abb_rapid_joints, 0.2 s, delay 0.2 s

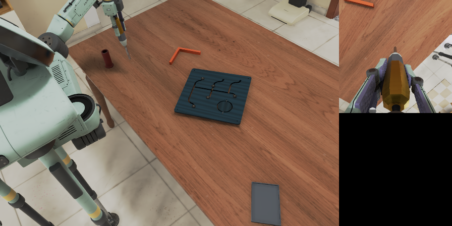R joints -86 108 74 69 -105 -112 59, 602 426 271, -2 -6 -100, -74 -67 5, 33. Torso joints 605. Base. Camera 178 -699 1014, 31 57 -76, 80 -58 -11
MoveAbsJ [-85.5,108.0,74.4,68.6,-105.4,-112.2,59.2], vmax, fine, tool0;
g_MoveTo 33.3;
Set_torso [604.7];
Set_base [0.0,0.0,0.0];

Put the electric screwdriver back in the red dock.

MoveAbsJ [-84.2,110.1,77.6,55.7,-98.4,-113.6,73.1], vmax, fine, tool0;
g_MoveTo 0.0;
